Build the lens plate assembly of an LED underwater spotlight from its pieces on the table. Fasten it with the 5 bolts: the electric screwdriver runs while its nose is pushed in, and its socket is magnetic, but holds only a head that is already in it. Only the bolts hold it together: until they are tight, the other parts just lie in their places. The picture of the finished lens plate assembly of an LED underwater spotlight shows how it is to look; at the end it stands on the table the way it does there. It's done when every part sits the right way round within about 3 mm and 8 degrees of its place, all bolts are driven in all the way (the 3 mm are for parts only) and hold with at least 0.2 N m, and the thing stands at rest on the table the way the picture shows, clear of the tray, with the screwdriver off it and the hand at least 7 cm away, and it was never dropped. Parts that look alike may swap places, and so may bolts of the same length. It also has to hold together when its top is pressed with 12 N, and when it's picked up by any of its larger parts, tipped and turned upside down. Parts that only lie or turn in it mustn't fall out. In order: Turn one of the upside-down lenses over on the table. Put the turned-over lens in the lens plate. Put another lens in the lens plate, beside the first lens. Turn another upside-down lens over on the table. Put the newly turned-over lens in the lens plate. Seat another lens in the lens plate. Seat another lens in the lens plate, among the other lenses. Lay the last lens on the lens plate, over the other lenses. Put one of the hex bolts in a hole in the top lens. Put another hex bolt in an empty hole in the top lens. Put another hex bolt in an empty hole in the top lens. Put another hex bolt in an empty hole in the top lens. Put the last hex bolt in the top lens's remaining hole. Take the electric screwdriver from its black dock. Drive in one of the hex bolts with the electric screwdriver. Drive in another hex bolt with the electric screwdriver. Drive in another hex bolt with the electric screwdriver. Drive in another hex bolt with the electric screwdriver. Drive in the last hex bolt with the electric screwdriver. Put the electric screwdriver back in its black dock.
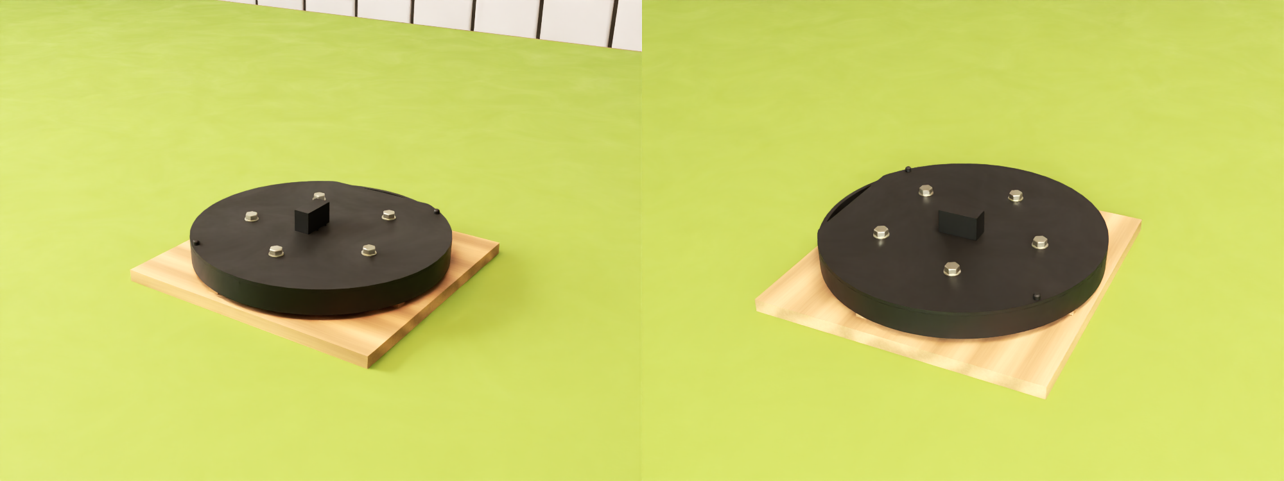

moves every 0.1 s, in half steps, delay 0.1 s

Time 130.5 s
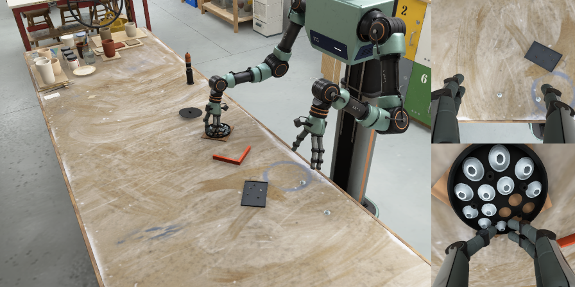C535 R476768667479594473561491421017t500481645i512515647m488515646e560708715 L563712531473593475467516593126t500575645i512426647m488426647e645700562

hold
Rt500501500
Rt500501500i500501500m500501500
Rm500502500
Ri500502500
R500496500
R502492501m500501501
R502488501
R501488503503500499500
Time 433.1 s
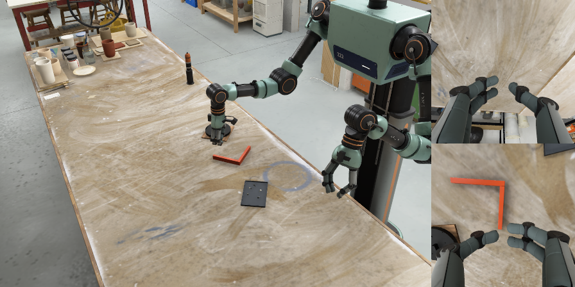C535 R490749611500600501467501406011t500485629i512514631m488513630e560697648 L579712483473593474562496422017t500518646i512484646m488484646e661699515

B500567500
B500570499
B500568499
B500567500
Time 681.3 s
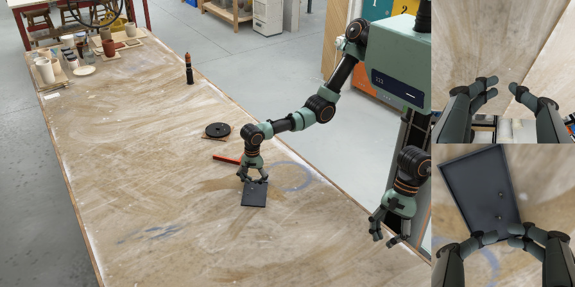C535 R520771569500600500409500542012t500485630i512514630m488514631e591709605 L602720443473593474562496422017t500518646i512484646m488484646e684707473

R503488497500554500500
R503490492500562500500
R503494491500568500500
R506498489500570500500
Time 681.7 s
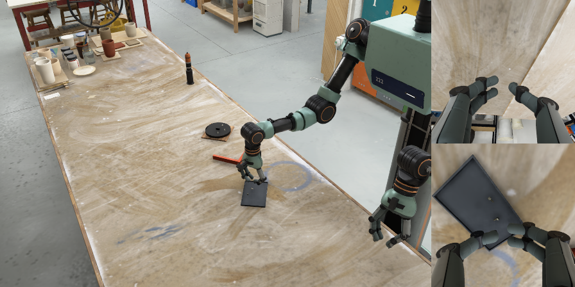C535 R520769568500600500433500574012t500485630i512514630m488514631e591709605 L602720443473593474562496422017t500518646i512484646m488484646e684707473

R506498489500570500500
R504498489500570500500
R504498489499568502500
R504498487499568502500
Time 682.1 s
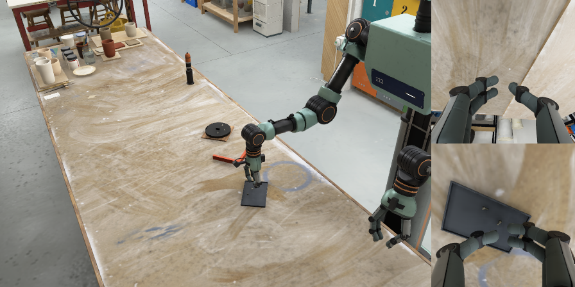C535 R521769565500600500477500597012t500485630i512514630m488514631e591708603 L602720443473593474562496422017t500518646i512484646m488484646e684707473

R504498487500568500500
R504498489500570500500
R503498491500570500500
R503498491500570500500
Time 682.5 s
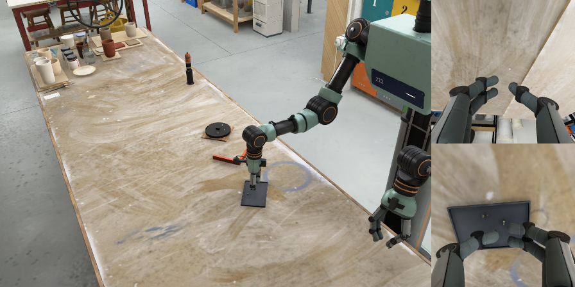C535 R522769562500600500526500596012t500485630i512514630m488514631e592708601 L602720443473593474562496422017t500518646i512484646m488484646e684707473

R503498492500564500500
R504502493500558500500
R503506497500544500500
R500508500499532502500
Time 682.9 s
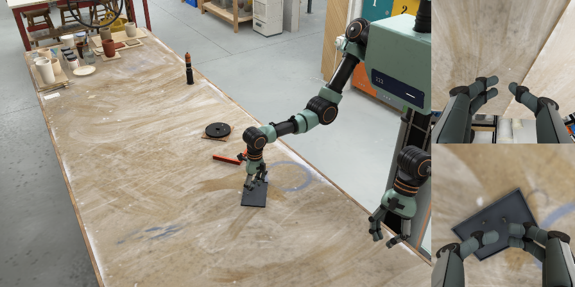C535 R522769560500600500565500576012t500485630i512514630m488514631e592707599 L602720443473593474562496422017t500518646i512484646m488484646e684707473

R499508502499518502500
R501506503
hold
hold
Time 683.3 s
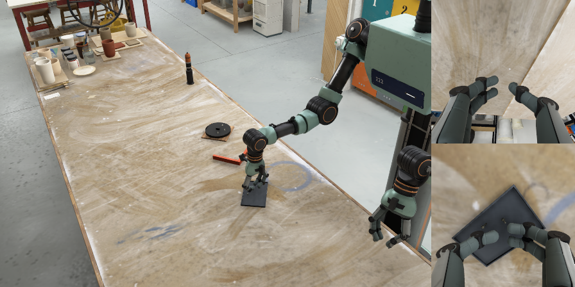C535 R522771560499600500573500569012t500485630i512514630m488514631e592707599 L602720443473593474562496422017t500518646i512484646m488484646e684707473

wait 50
R501500503
R499502504
R497506508
R492510510498502499500
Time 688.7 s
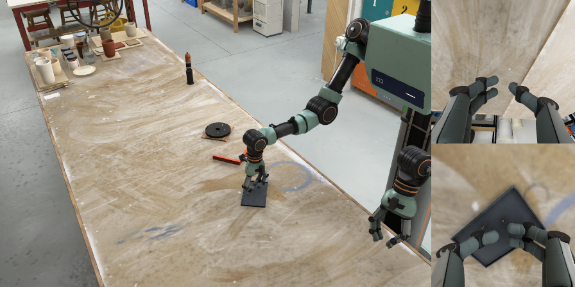C535 R522772561499600500572500569012t500485630i512514630m488514631e591707599 L602720443473593474562496422017t500518646i512484646m488484646e684707473

R492512510
R492510510
R497508508
R501506504
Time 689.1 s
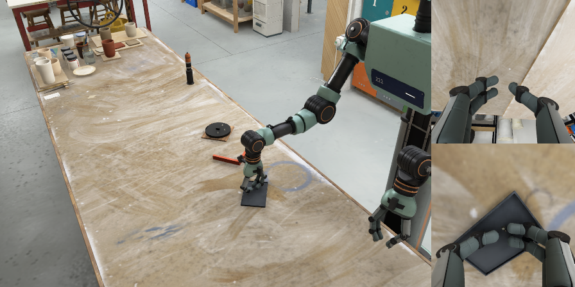C535 R520774562500600500573500568012t500485630i512514630m488514631e590706600 L602720443473593474562496422017t500518646i512484646m488484646e684707473

R504504501
hold
R502500501
hold
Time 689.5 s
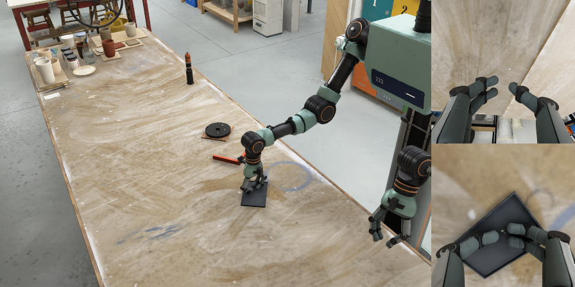C535 R520775562500600500573501568012t500485630i512514630m488514631e590706601 L602720443473593474562496422017t500518646i512484646m488484646e684707473

hold
hold
R501498503
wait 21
R501496503
hold
hold
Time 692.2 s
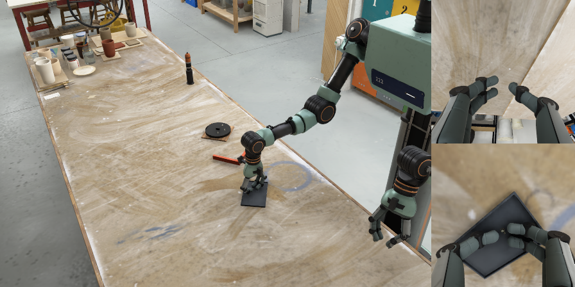C535 R520775562500600500573501568012t500485629i512514630m488514631e590706601 L602720443473593474562496422017t500518646i512484646m488484646e684707473

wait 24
Rt500504500i500497500m500497500
Rt500506500i500495500m500495500
hold
Rt500504500i500495500m500495500
Rt500503500i500495500m500495500
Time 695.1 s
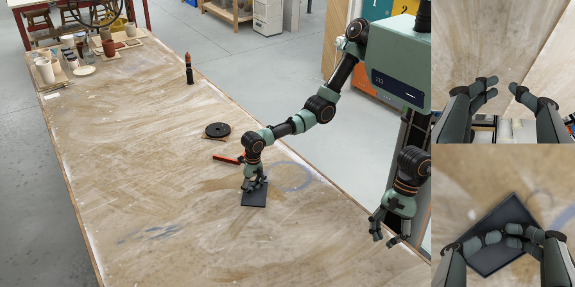C535 R520775563500600500573501568003t500490629i512510630m488510631e590707601 L602720443473593474562496422017t500518646i512484646m488484646e684707473

Rt500504500i500495500m500495500
Rt500499500i500500499m500500499
Rt500499499i500500499
hold
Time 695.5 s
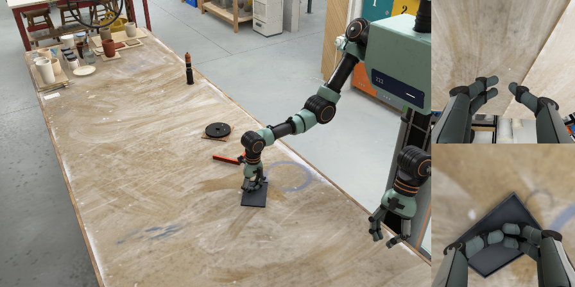C535 R520775563500600500573501568000t500492630i512507631m488505630e590706601 L602720443473593474562496422017t500518646i512484646m488484646e684707473

Rt500501499i500499500m500499500
hold
R499496502
R499494502
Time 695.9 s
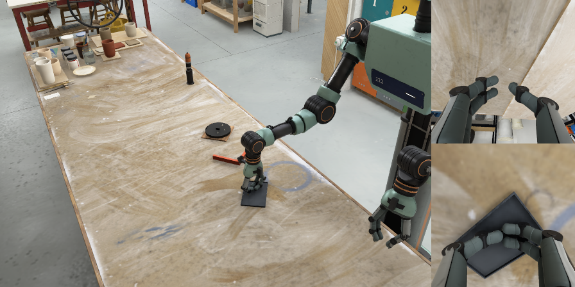C535 R520775563500600500573501568000t500491629i512507630m488506630e590707601 L602720443473593474562496422017t500518646i512484646m488484646e684707473

R499490502
R501490503
R501488503
R503486503
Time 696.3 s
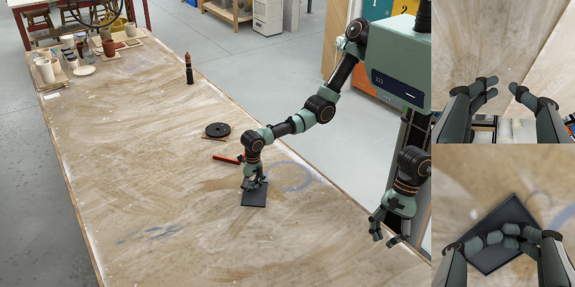C535 R520774563500600500573501568000t500491629i512507630m488505630e590706601 L602720443473593474562496422017t500518646i512484646m488484646e684707473

R502488501
hold
hold
R501498503
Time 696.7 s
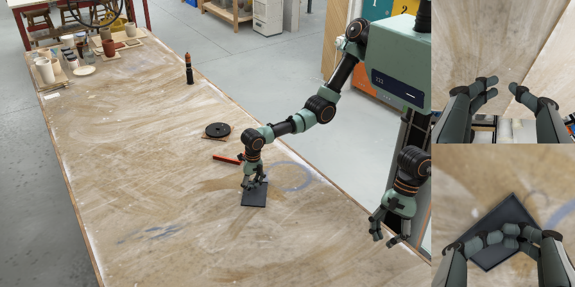C535 R520772563500600500573501568000t500491629i512507630m488505630e590707601 L602720443473593474562496422017t500518646i512484646m488484646e684707473

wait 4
Rt500501500
hold
hold
hold
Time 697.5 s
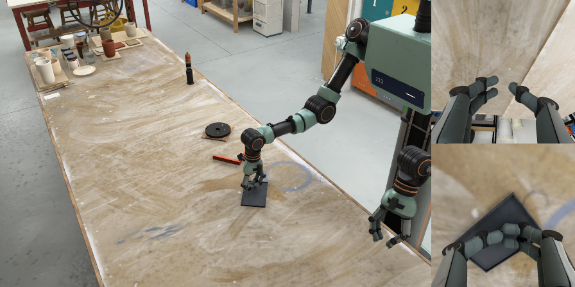C535 R520772563500600500573501568000t500491630i512507630m488505630e590707601 L602720443473593474562496422017t500518646i512484646m488484646e684707473

hold
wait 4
R502492501500494500500
R500484500500488500500
R500470500500474500500
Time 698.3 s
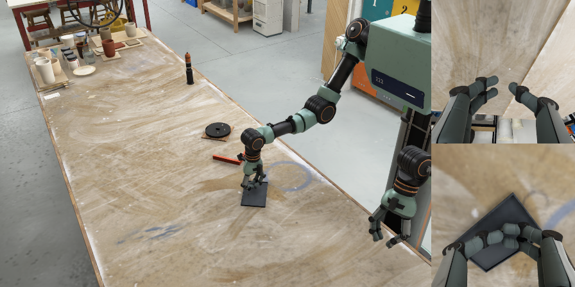C535 R520772563500600500572500569000t500491630i512507630m488505630e590707601 L602720443473593474562496422017t500518646i512484646m488484646e684707473

R501454503500460500500
R499444508500444500500
R498444518500436500500
R492454535500430500500
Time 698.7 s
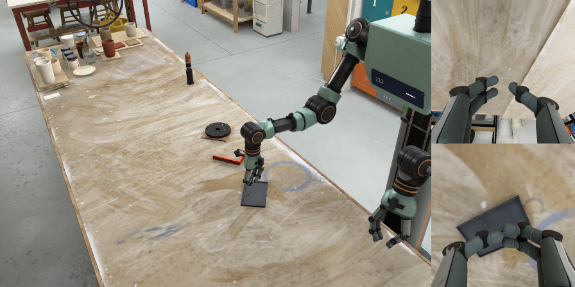C535 R520764563499600500551501586000t500491630i512507630m488505630e590707601 L602720443473593474562496422017t500518646i512484646m488484646e684707473

R491470554501428498500
R488486570501430498500
R485494577500428500500
R484498579500428500500
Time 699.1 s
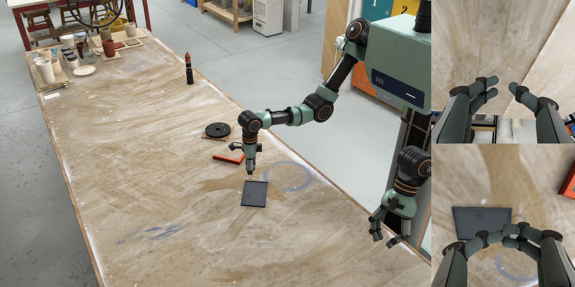C535 R518757573500600500503500600000t500491630i512507630m488505630e589708608 L602720443473593474562496422017t500518646i512484646m488484646e684707473

R484500579500428500500
R484498581500428500500
R483498583500426500500
R484496581500426500500
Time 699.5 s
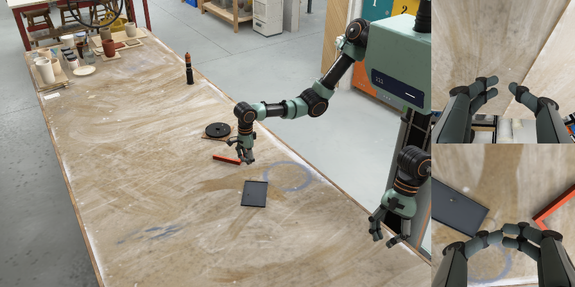C535 R514757589500600500454500589000t500491630i512507630m488505630e587709621 L602720443473593474562496422017t500518646i512484646m488484646e684707473

R482496578500428500500
R482496578500428500500
R482498580500428500500
R482498580500430500500
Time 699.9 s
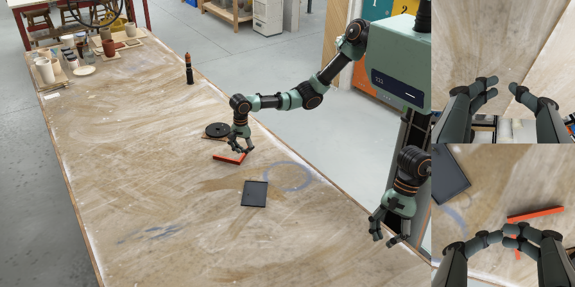C535 R510757605500600500415500553000t500491630i512507630m488505630e584707634 L602720443473593474562496422017t500518646i512484646m488484646e684707473

R484500581500430500500
R484500581500426500500
R483500577500428500500
R481498576500428500500
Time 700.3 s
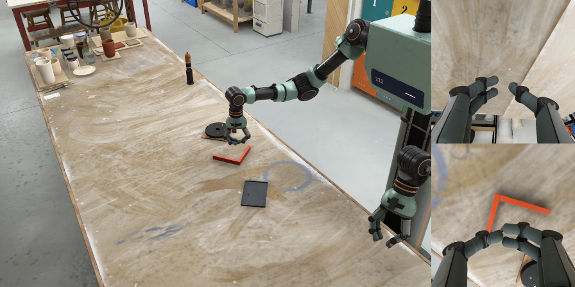C535 R507757622500600500400500504000t500491630i512507630m488505630e583703646 L602720443473593474562496422017t500518646i512484646m488484646e684707473

R481496578500428500500
R484494575500432500500
R487496565500440500500
R492498550499454502500
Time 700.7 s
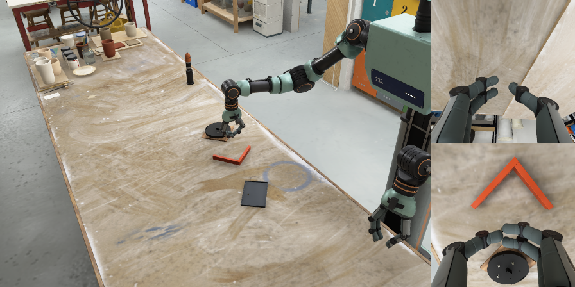C535 R502757638501600500410501456000t500491630i512507630m488505630e580697654 L602720443473593474562496422017t500518646i512484646m488484646e684707473

R495498534499468502500
R499498521502482501500
hold
hold
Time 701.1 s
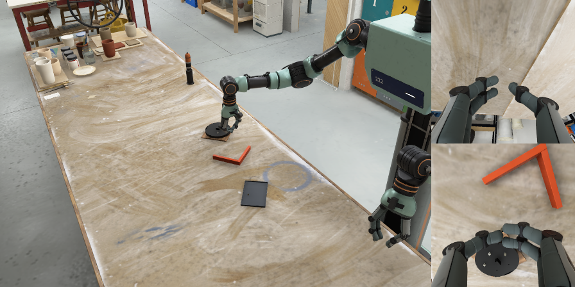C535 R501757646500600500424500435000t500491630i512507630m488505630e580695657 L602720443473593474562496422017t500518646i512484646m488484646e684707473

R503496499500500500500
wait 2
R502498501
hold
B500499500
B500491500
